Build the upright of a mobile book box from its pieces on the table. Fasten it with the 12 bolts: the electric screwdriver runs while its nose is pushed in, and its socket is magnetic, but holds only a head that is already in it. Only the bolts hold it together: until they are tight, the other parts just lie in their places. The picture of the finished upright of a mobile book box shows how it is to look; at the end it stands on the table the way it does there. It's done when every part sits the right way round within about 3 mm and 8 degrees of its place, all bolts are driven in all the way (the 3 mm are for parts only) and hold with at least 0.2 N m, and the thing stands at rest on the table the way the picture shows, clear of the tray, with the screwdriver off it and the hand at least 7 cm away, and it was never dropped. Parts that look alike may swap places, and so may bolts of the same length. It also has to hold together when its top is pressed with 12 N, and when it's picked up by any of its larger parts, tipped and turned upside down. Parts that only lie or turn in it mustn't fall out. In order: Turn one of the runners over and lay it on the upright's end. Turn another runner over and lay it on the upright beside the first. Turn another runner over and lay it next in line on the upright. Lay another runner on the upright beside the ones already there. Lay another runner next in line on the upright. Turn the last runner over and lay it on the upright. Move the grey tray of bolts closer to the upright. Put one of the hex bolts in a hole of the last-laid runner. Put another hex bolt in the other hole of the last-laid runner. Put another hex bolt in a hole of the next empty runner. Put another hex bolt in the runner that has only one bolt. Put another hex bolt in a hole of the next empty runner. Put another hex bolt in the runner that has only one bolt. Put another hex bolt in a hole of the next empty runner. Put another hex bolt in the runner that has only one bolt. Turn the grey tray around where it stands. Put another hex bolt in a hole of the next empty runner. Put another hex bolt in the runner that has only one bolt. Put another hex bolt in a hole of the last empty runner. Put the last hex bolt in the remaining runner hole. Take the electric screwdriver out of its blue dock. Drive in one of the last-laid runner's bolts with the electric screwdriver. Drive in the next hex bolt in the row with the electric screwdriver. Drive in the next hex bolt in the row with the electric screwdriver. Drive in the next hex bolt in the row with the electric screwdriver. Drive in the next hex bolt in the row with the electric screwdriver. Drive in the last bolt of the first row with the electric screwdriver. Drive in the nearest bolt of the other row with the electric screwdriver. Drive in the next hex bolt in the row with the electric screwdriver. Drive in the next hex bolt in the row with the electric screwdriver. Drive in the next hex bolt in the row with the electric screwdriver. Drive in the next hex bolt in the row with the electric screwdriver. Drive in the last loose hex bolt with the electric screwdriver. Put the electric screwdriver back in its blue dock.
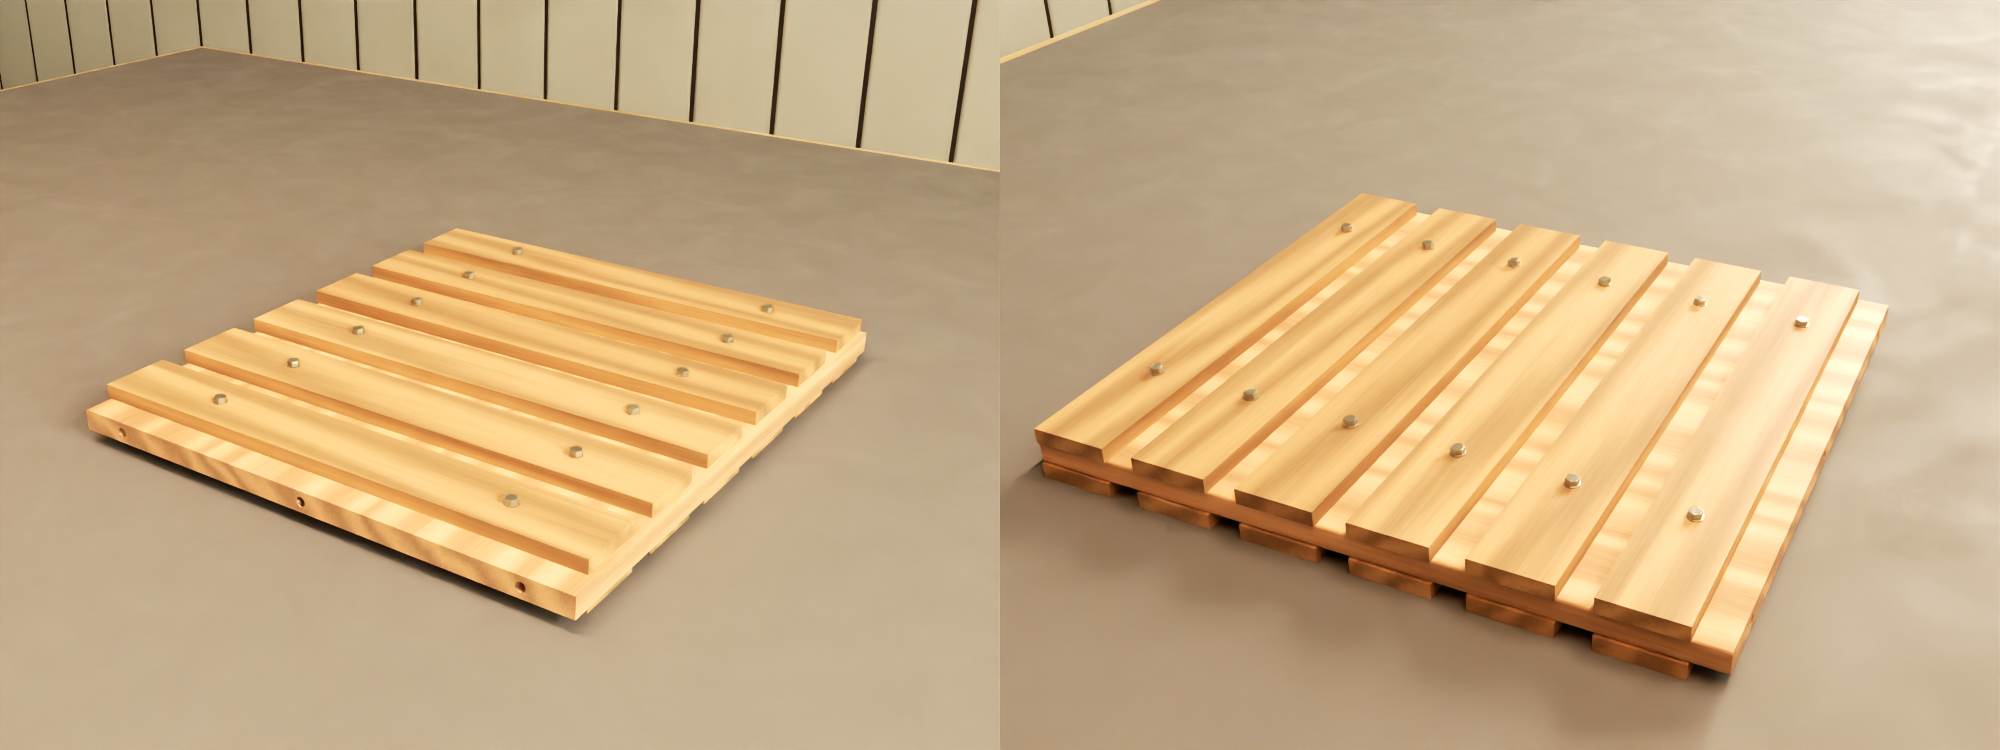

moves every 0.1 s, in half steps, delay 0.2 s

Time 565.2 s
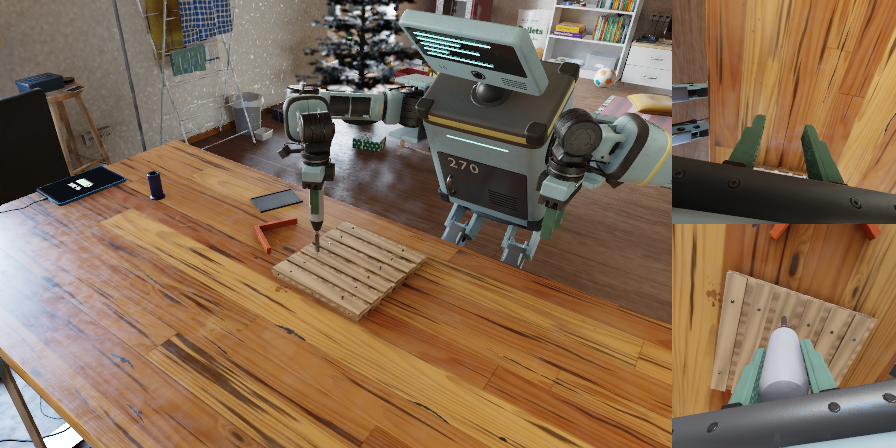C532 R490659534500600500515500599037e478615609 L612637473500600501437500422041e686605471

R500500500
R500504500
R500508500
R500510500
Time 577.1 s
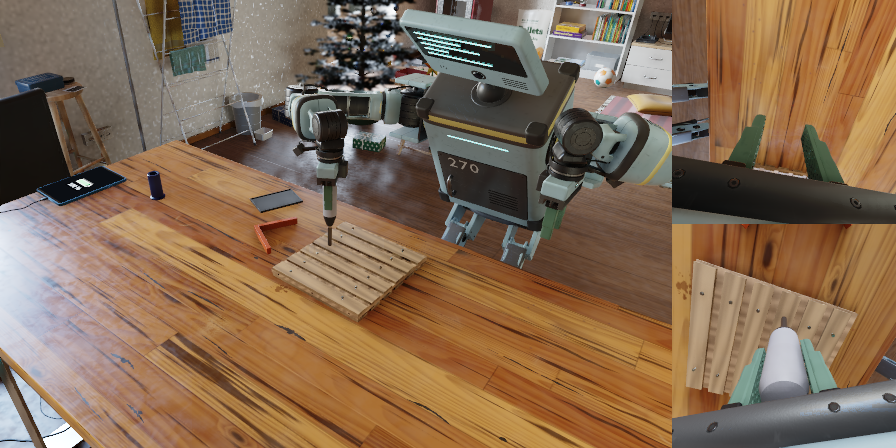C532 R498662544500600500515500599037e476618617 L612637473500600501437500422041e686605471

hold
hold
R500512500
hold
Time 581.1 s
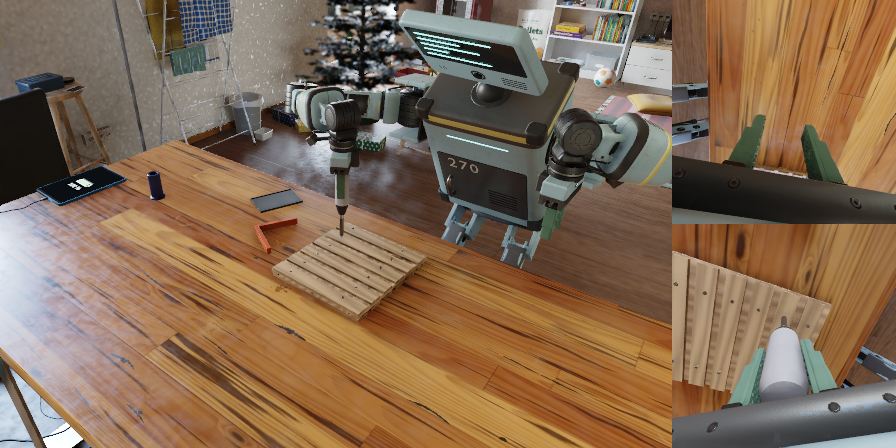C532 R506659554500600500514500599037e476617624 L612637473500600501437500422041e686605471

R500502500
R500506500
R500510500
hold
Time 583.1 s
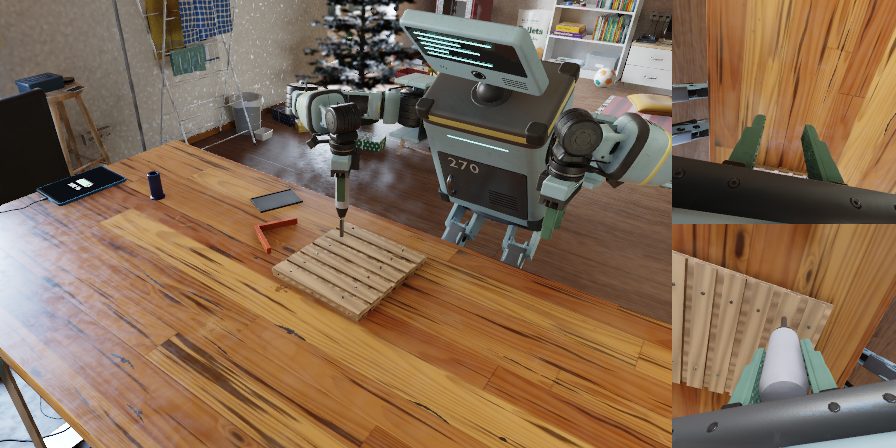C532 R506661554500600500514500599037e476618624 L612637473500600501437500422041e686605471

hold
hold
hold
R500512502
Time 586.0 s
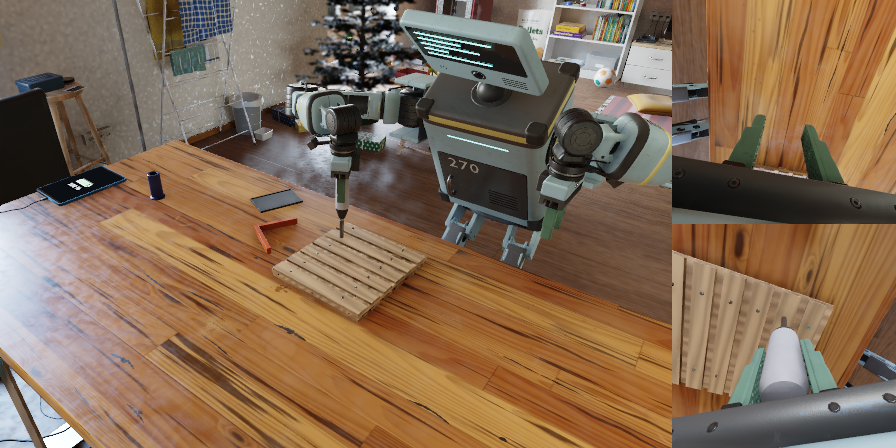C532 R507662554500600500514500599037e476622622 L612637473500600501437500422041e686605471

hold
R498510502
R502494500e498488502
R504474503e494468501
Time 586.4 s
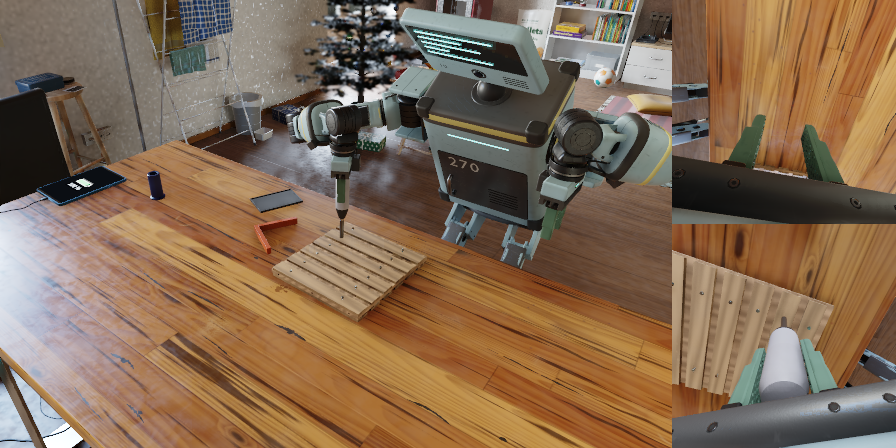C532 R506662554500600500514500599037e477637619 L612637473500600501437500422041e686605471

R515470517e493458513
R530470536e495452528
R535482543e496458534
R531494538e498468532
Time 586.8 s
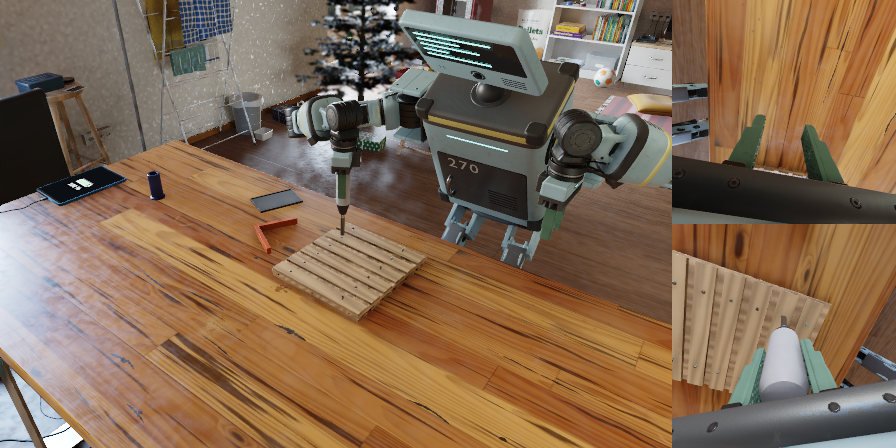C532 R509658556500600500514500599037e476629622 L612637473500600501437500422041e686605471

R522502524500500498500
R510506512e499486516
R505508505
hold
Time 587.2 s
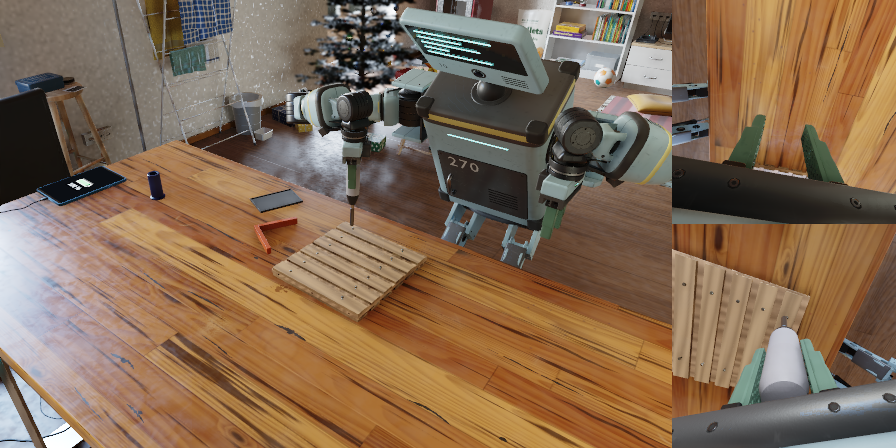C532 R515658564501600500514500599037e476624627 L612637473500600501437500422041e686606471

R500496500
hold
hold
hold
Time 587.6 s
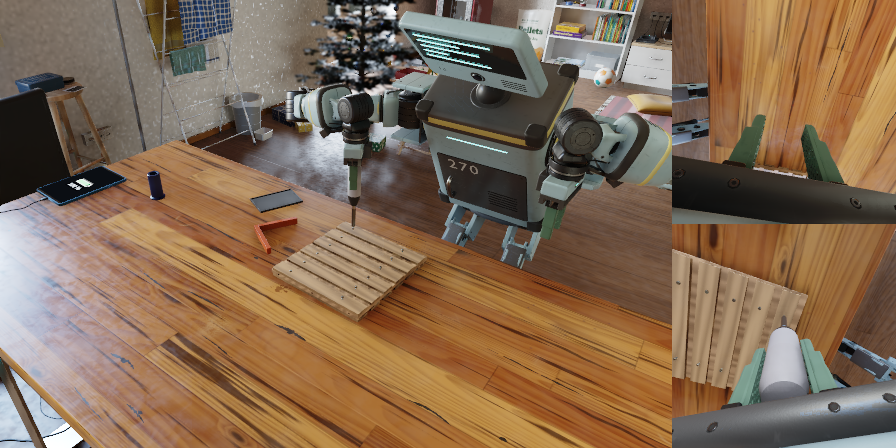C532 R515658564501600500514500599037e476624627 L612637473500600501437500422041e685606471

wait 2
R500500500
R500504502
R500506502
R502506500
R502504500
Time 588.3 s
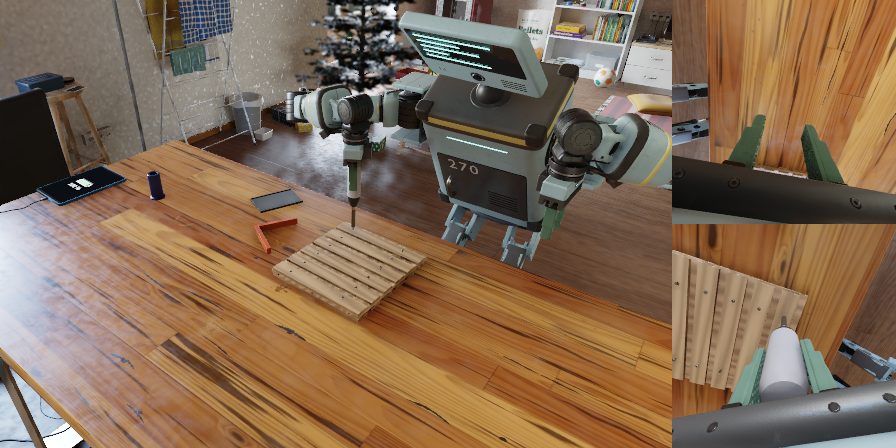C532 R515659564501600500515500599037e476624628 L612637473500600501437500422041e685606471

R500498500
hold
R500498500
hold
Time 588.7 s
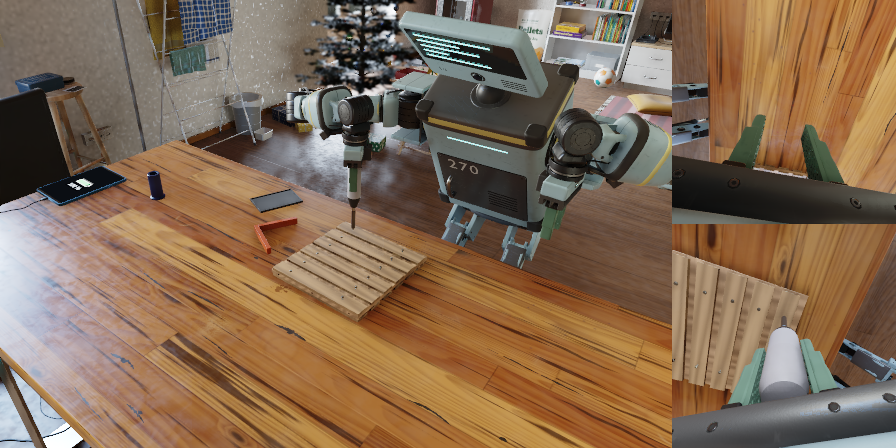C532 R515659564501600500514500599037e476625628 L612637473500600501437500422041e685606471

hold
hold
hold
R500500500
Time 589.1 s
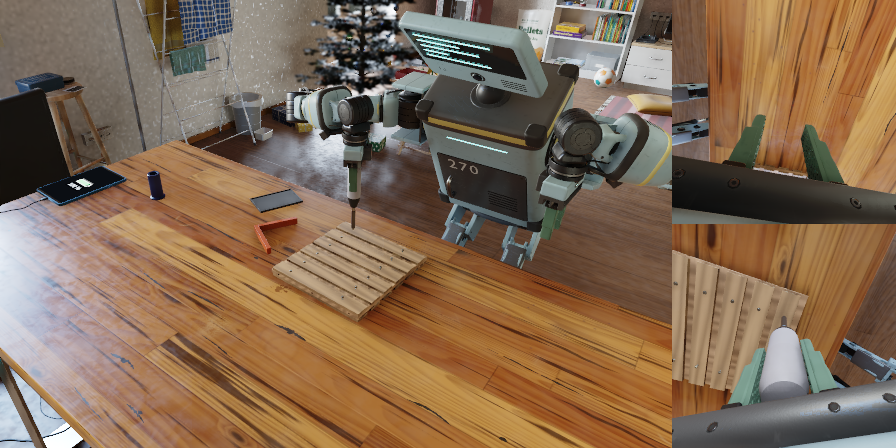C532 R515659564501600500514500599037e476625628 L612637473500600501437500422041e685606471

R500506500
R502510500
R502510500
hold
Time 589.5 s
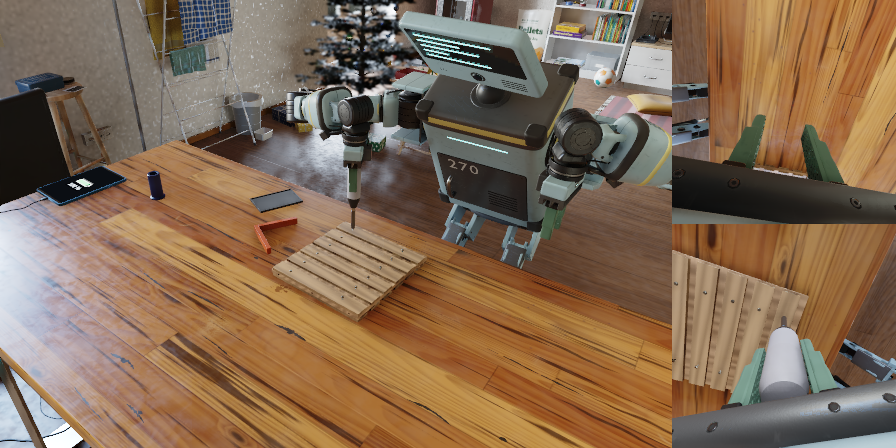C532 R515660564500600500515500599037e476625628 L612637473500600501437500422041e685606471

R500508502
R500508500
R500508500
R502508500
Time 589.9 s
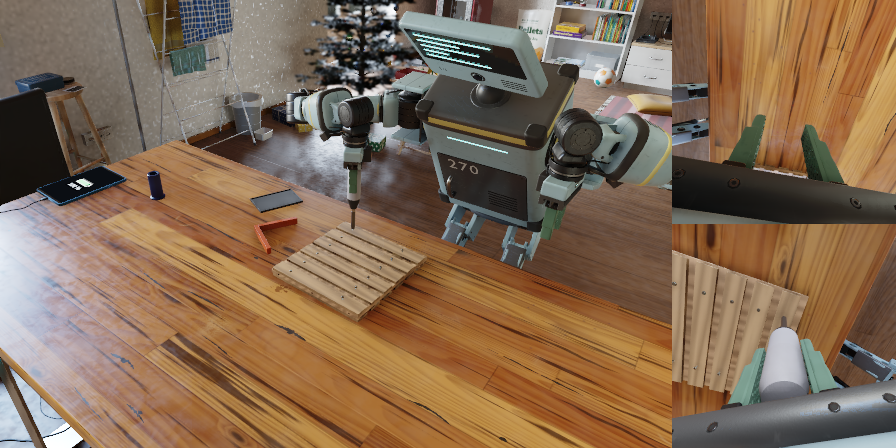C532 R515660564500600500515500599037e476625628 L612637473500600501437500422041e685606471

R502510500
hold
R500508500
R500510500
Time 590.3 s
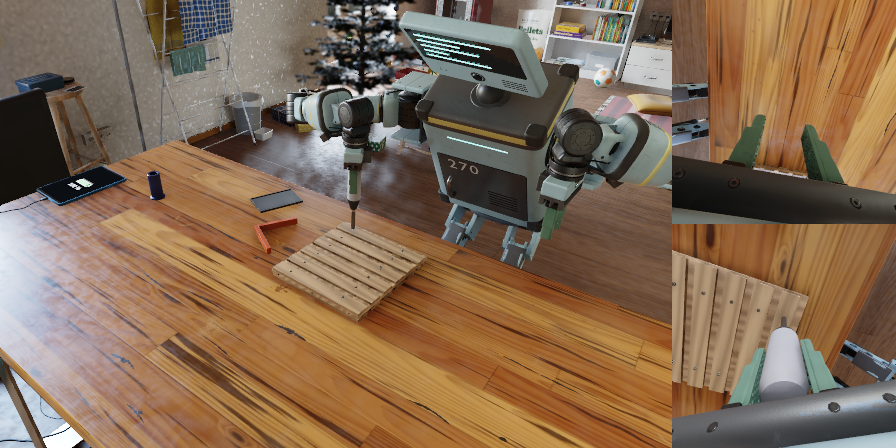C532 R515661564500600500515500599037e476625628 L612637473500600501437500422041e685606471

hold
hold
R502510500
hold
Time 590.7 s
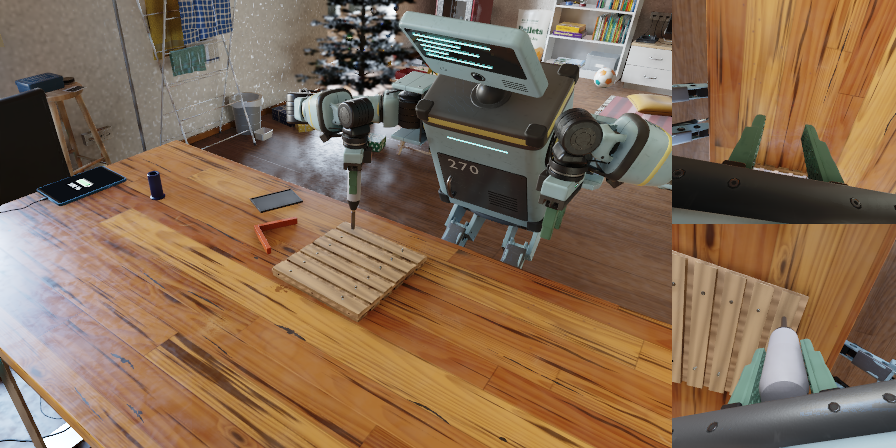C532 R515661564500600500514500599037e476626628 L612637473500600501437500422041e685606471

R500510500
R500510500
hold
hold
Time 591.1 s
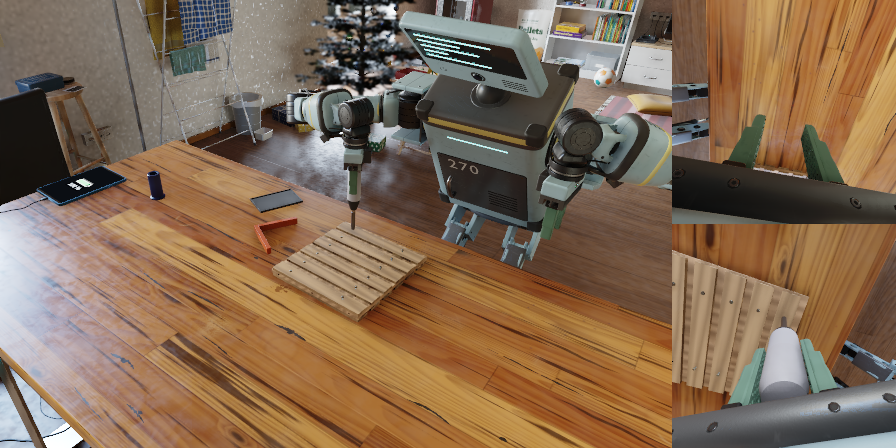C532 R515661564500600500514500599037e476626628 L612637473500600501437500422041e685606471

R500510502
hold
R500512500
hold
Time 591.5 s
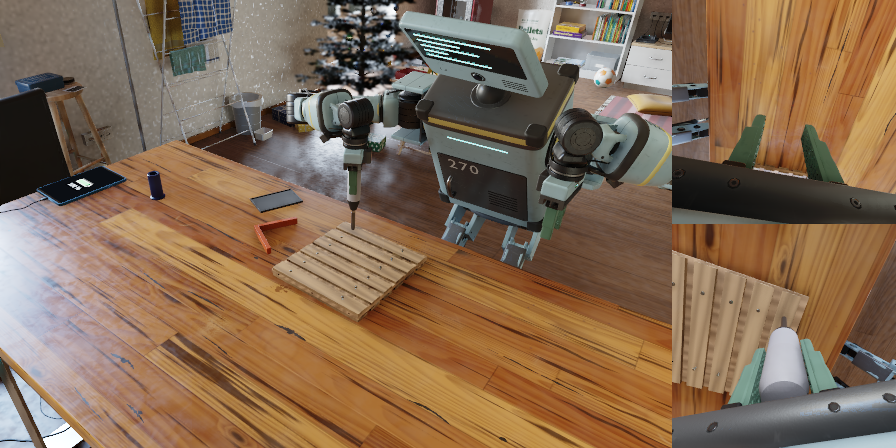C532 R515661564501600500514500599037e476626629 L612637473500600501437500422041e685606471

R502510500
hold
hold
R500510500
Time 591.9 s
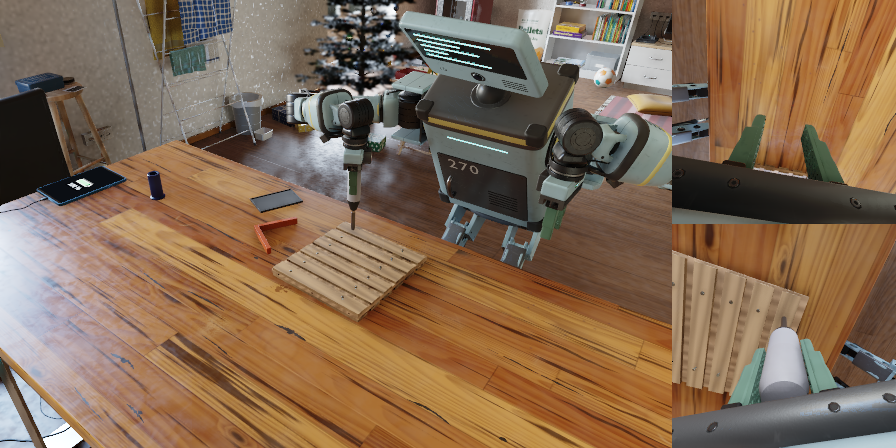C532 R515662564500600500514500599037e476626628 L612637473500600501437500422041e685606471

hold
R500510500
hold
hold
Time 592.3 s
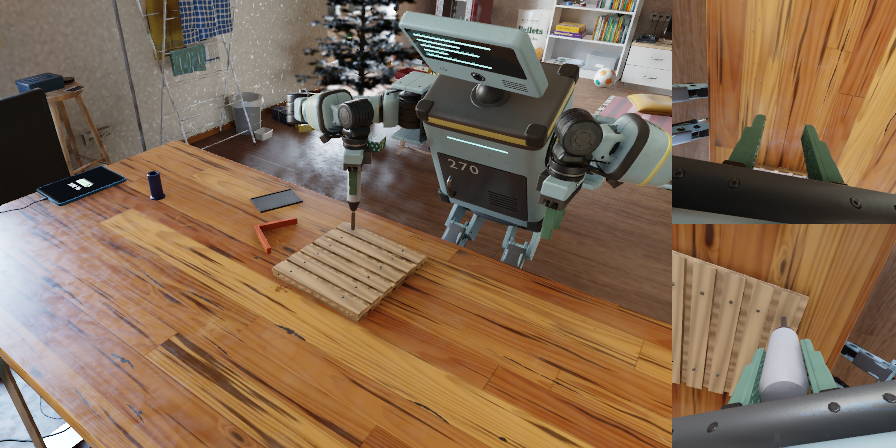C532 R515662564500600500514500599037e476626628 L612637473500600501437500422041e685606471

R500512502
hold
R500510500
hold
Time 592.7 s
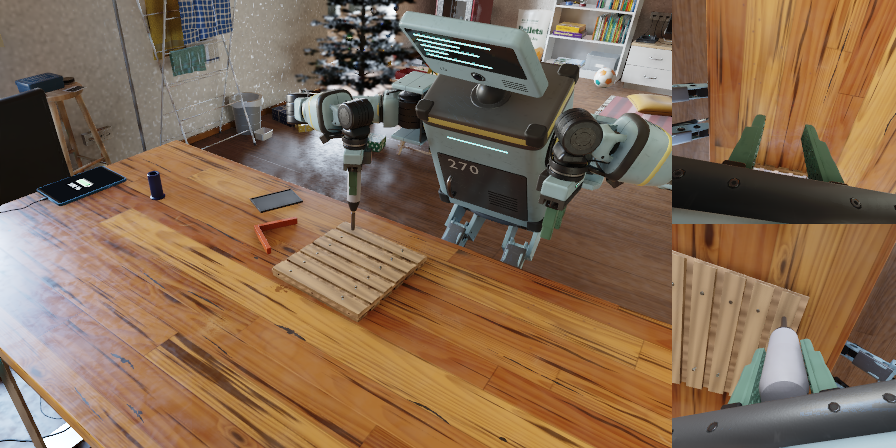C532 R515662564501600500514500599037e476626629 L612637473500600501437500422041e685606471

hold
R502510500
hold
hold
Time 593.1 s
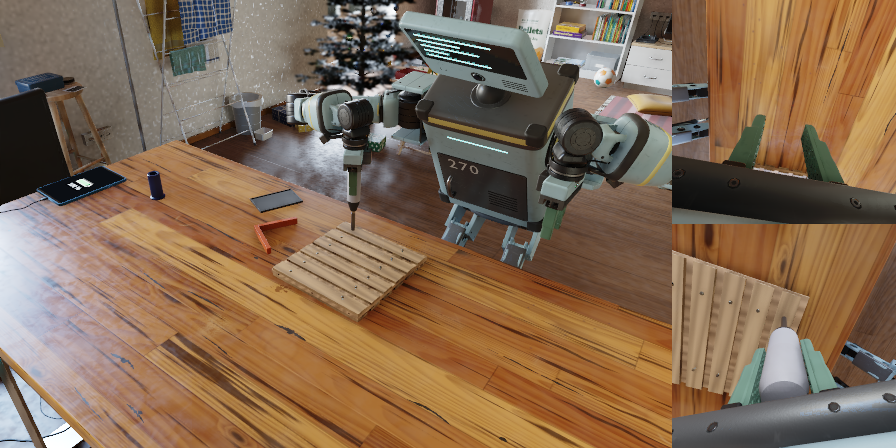C532 R515662564500600500515500599037e476626628 L612637473500600501437500422041e685606471

R500510500
hold
hold
hold
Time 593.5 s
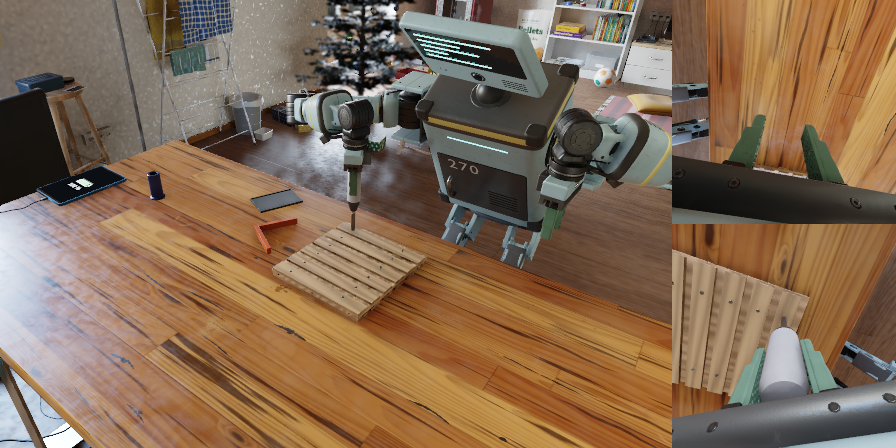C532 R515662564500600500514500599037e476626628 L612637473500600501437500422041e685606471

hold
hold
hold
hold
hold
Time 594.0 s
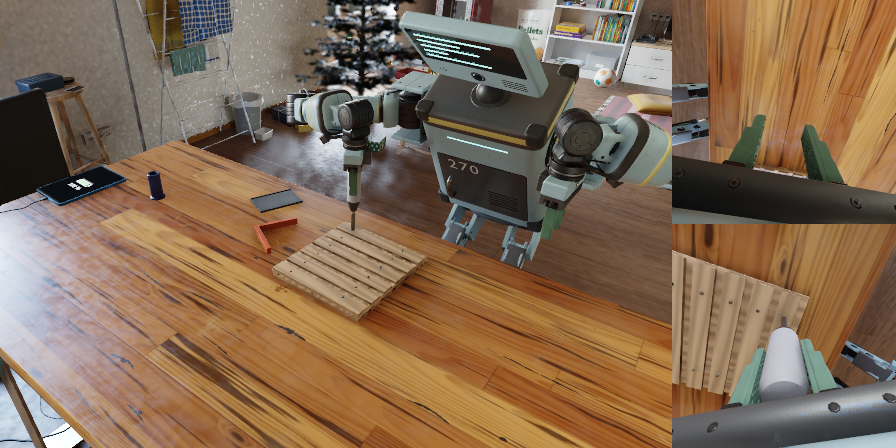C532 R515662564500600500514500599037e476626628 L612637473500600501437500422041e685606471

R500508502
R500490500
R502468498
R514462488
R531462477e500472455
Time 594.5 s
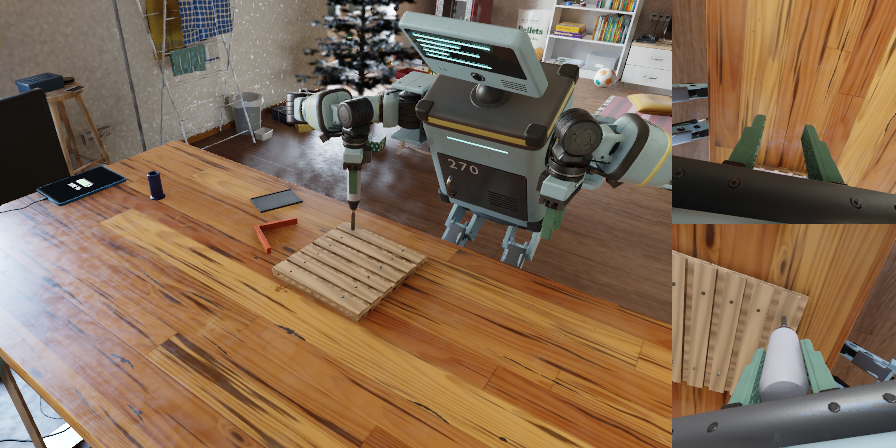C532 R515658564501600500515500599037e476625627 L612637473500600501437501422041e685606471

R554474459e503462429
R572486444e509452410
R582494440e517460397
R585492439
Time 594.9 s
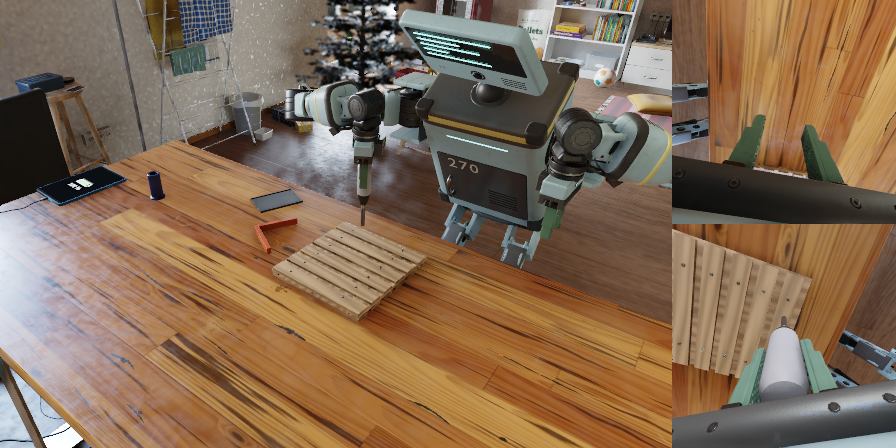C532 R525654556501600500514499599037e477618613 L612637473500600501437501422041e685606471

R582494440
R578496441
R564496451e534484425
R549496465
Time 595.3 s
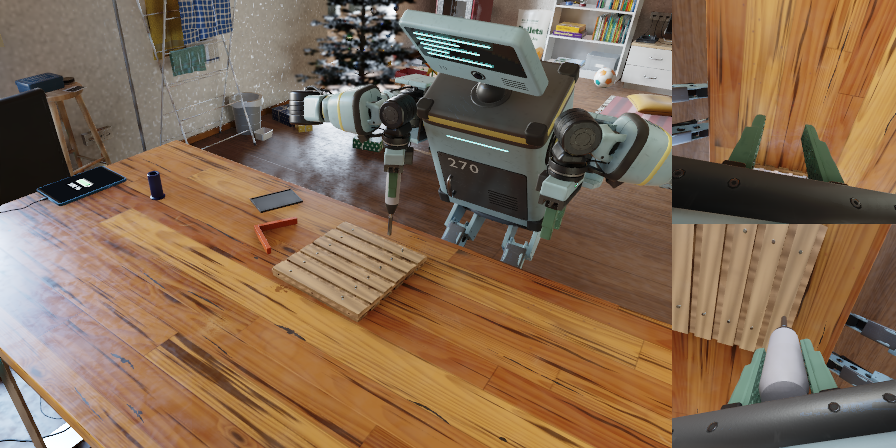C532 R543653543500600500515499599037e484613590 L612637473500600501437501422041e686606471

R531496477
R519498485
R508498491
hold
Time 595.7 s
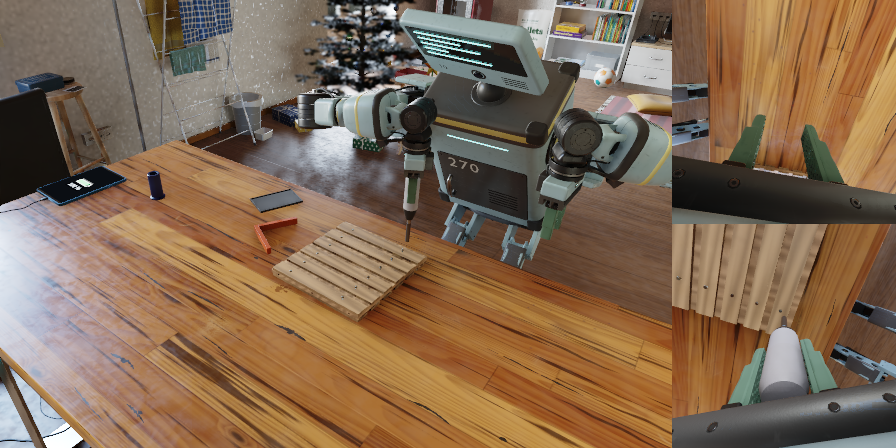C532 R551653537501600500515500599037e489611581 L612637473500600501437501422041e686605471

R500496500
hold
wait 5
R498500502
R496504501
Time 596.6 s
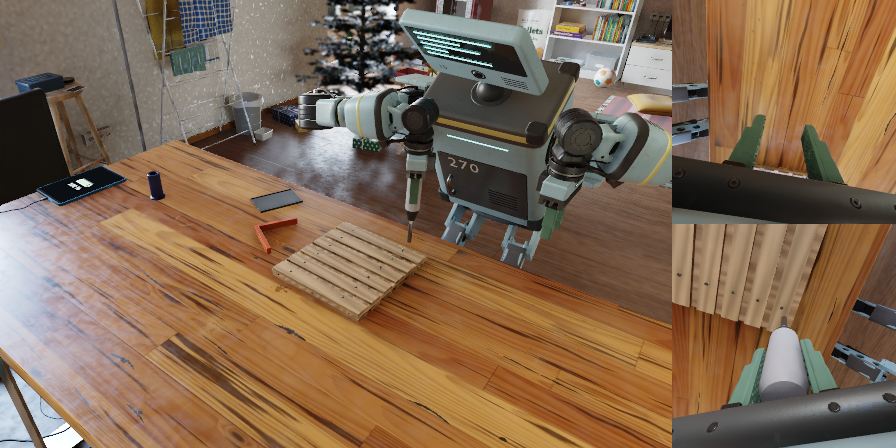C532 R551653536501600500514500599037e489611580 L612637473500600501437500422041e686605471

R494506501
R494506501
R496506501
R496508501
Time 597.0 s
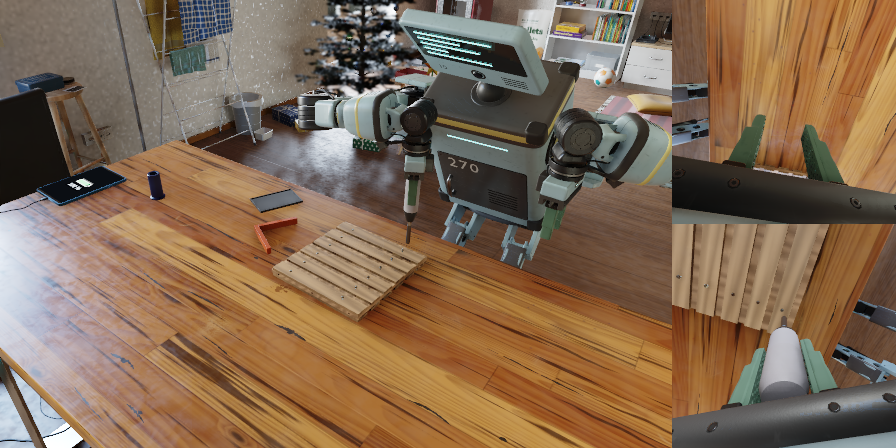C532 R550654537501600500515500599037e488612581 L612637473500600501437500422041e686605471

R496508501
R496508501
R494508501
R493506503
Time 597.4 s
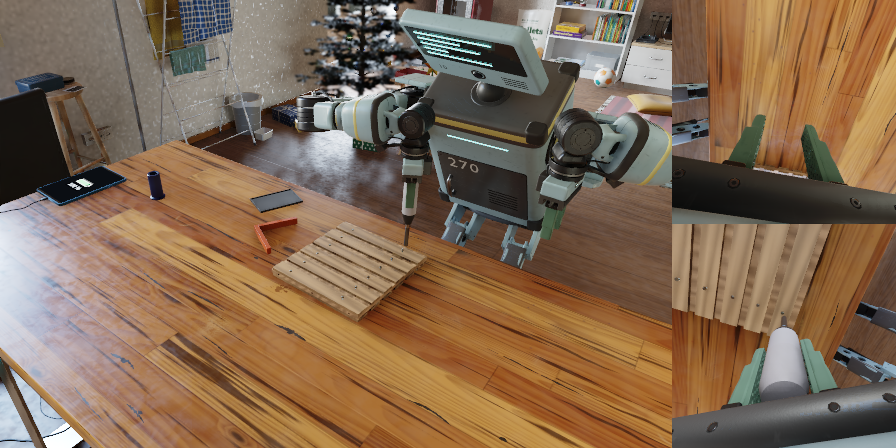C532 R549656537501600500515500599037e488614582 L612637473500600501437500422041e686605471

R496506501
R496506501
R496504499
R498502500
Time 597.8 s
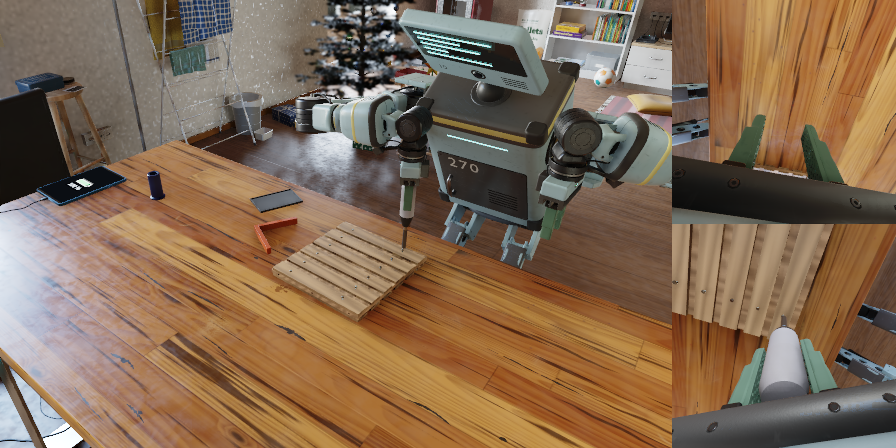C532 R548658537501600500515500599037e487615583 L612637473500600501437500422041e686605471

R500504500
R500504500
R500498500
hold
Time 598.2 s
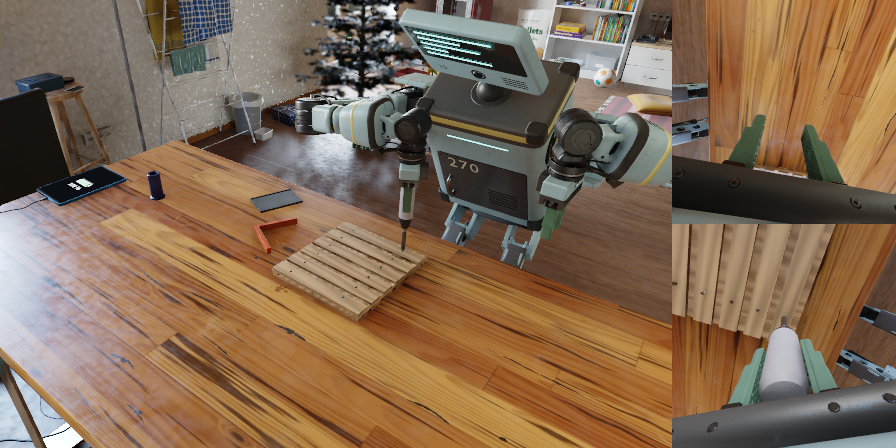C532 R548659537500600500515500599037e487615583 L612637473500600501437500422041e686605471

hold
hold
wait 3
R500500500
R500504500
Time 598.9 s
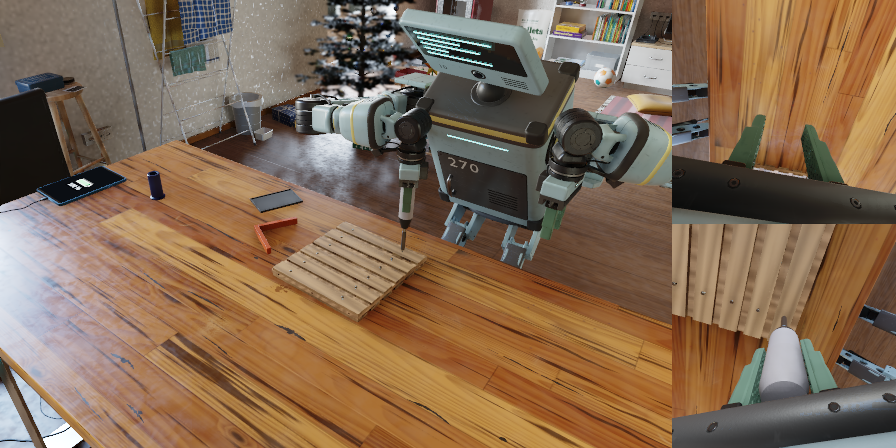C532 R548659537501600500515500599037e487615583 L612637473500600501437500422041e686605471

R500508500
R500510500
hold
R500508502
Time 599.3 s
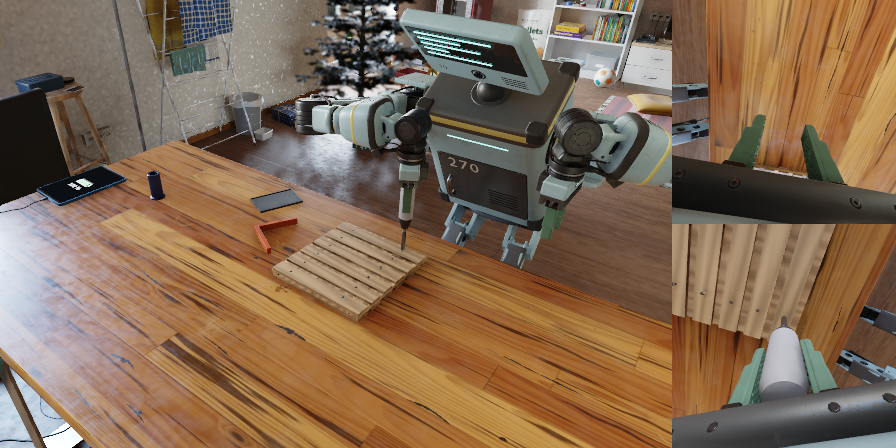C532 R548660537500600500515500599037e487616583 L612637473500600501437500422041e686605471

hold
R502508500
R502510500
hold
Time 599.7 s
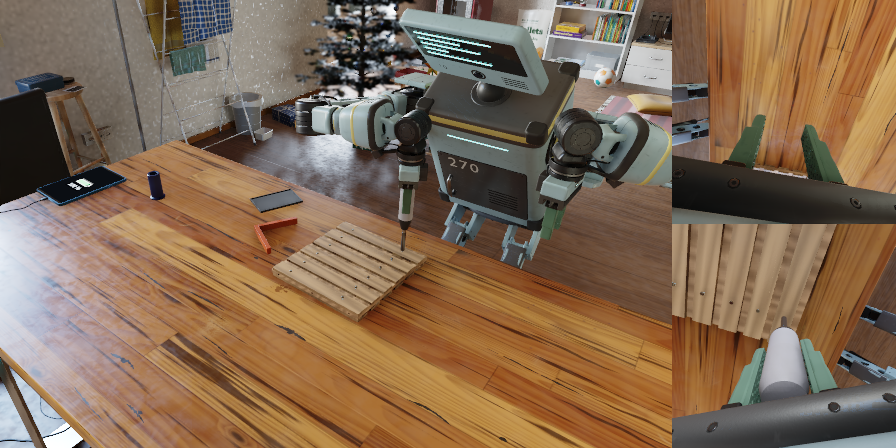C532 R548661537500600500515500599037e487616583 L612637473500600501437500422041e686605471

R500508500
R500510500
hold
hold
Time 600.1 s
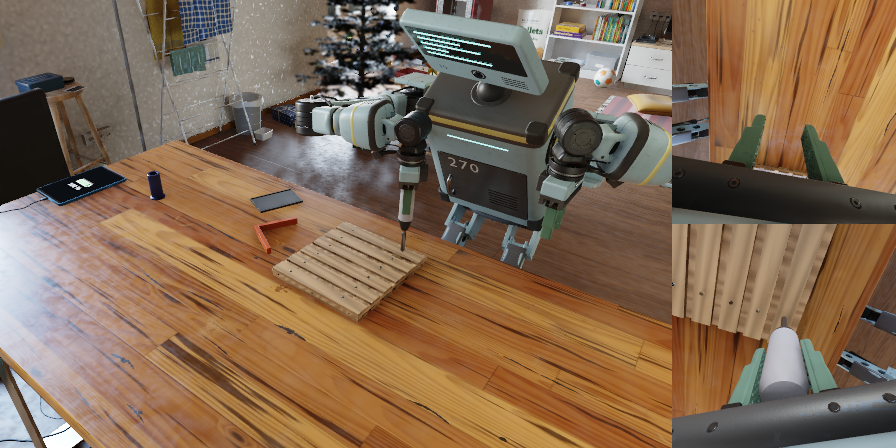C532 R548661537500600500515500599037e487616583 L612637473500600501437500422041e686605471

R500510500
hold
R502510502
hold
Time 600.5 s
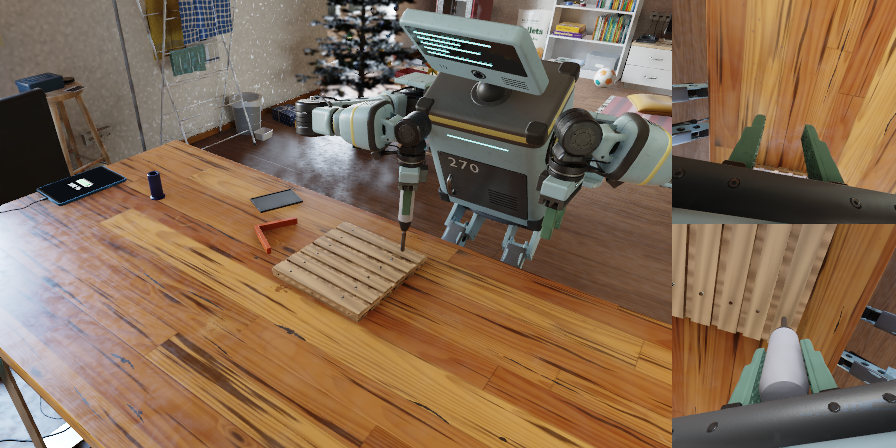C532 R548661537500600500515500599037e487617583 L612637473500600501437500422041e686605471

hold
R500510500
hold
R500512502
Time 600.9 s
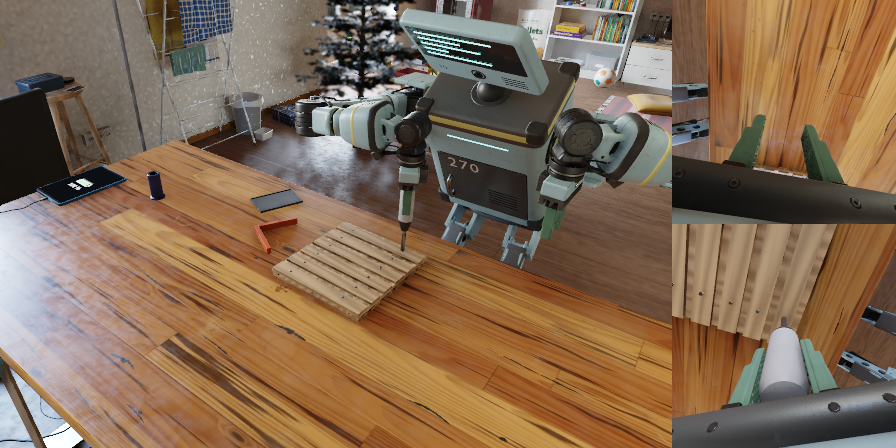C532 R548661537500600500514500599037e487617583 L612637473500600501437500422041e686605471

hold
hold
R500510500
hold
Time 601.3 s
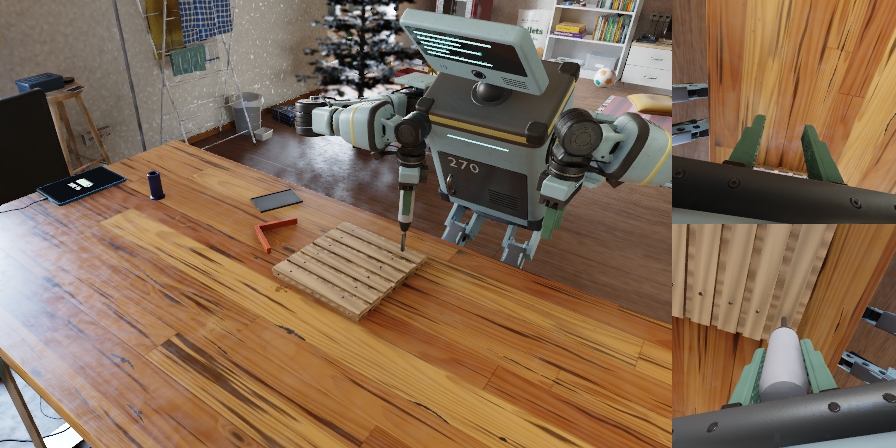C532 R548661537500600500514500599037e486617584 L612637473500600501437500422041e686605471

hold
hold
R502510502
hold
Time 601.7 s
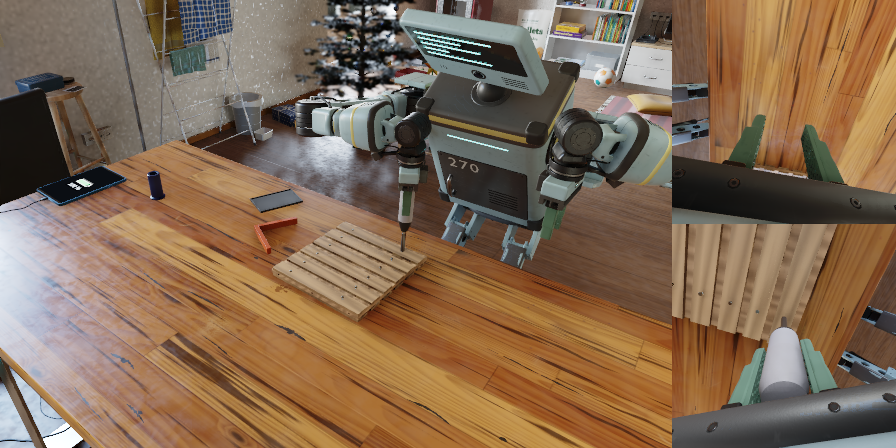C532 R548662537500600500514500599037e486617584 L612637473500600501437500422041e686605471

hold
R500510500
hold
R500512502
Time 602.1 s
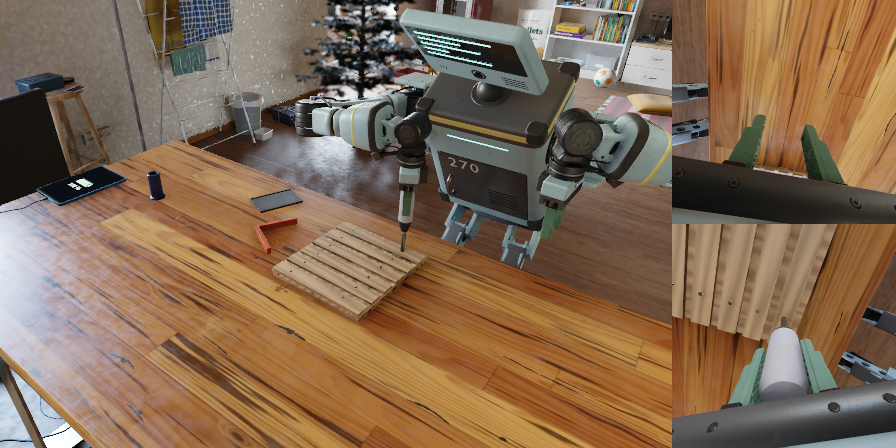C532 R548662537500600500514500599037e486617583 L612637473500600501437500422041e686605471

hold
hold
R500510500
hold
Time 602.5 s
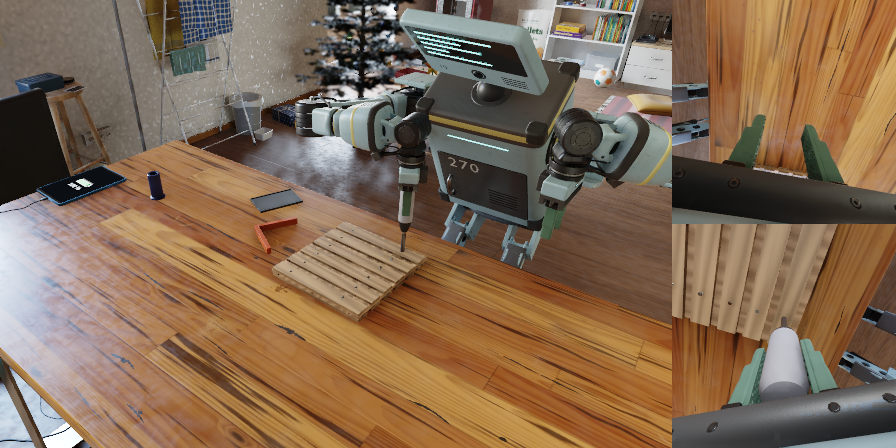C532 R548662537500600500515500599037e486617584 L612637473500600501437500422041e686605471

hold
hold
R502512500
hold
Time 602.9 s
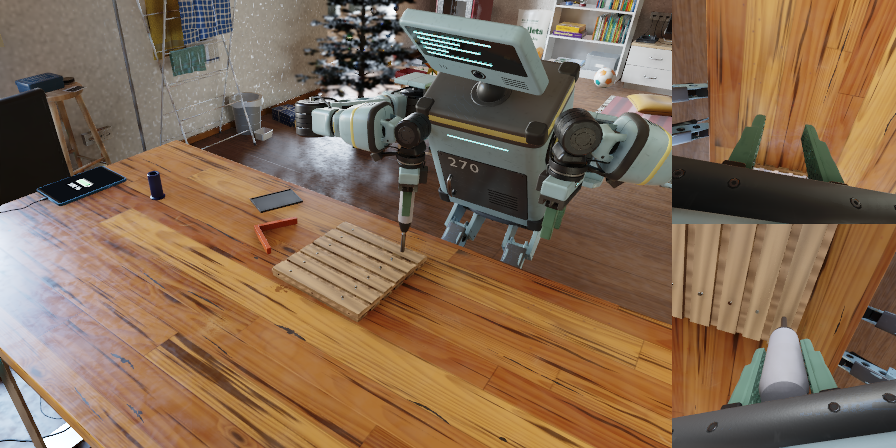C532 R548662537500600500515500599037e486617584 L612637473500600501437500422041e686605471

R500510502
R500510502
hold
hold
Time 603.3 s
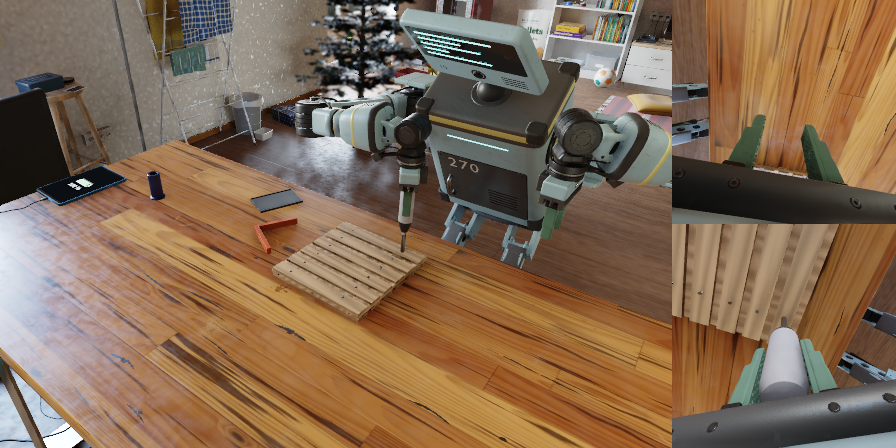C532 R548662537500600500514500599037e486617584 L612637473500600501437500422041e686605471

hold
hold
hold
hold
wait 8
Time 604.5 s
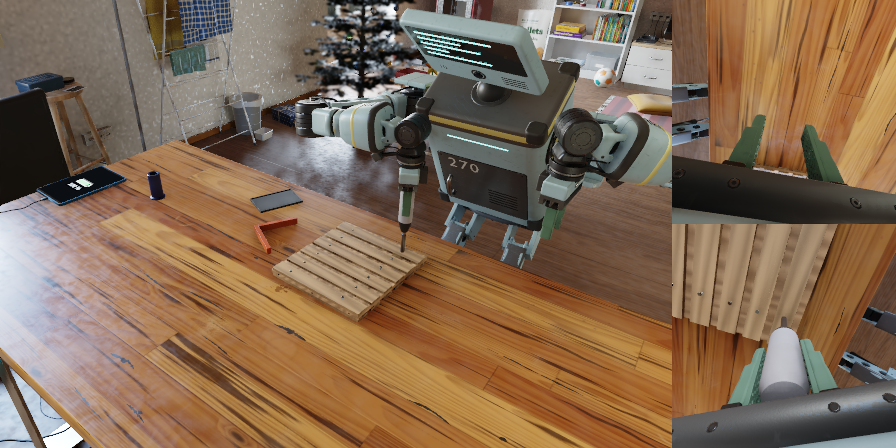C532 R548662537500600500514500599037e486617584 L612637473500600501437500422041e686605471

hold
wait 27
R500496500
R500476500
R490468488
